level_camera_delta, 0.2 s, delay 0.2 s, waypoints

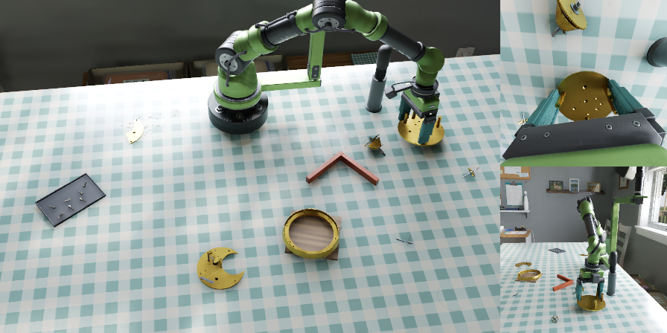R 435 1175 1138, 0 100 -8, -35 7 93, 90. Camera 1974, 0 76 65, 100 0 0

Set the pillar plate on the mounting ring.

R480480467501524498490
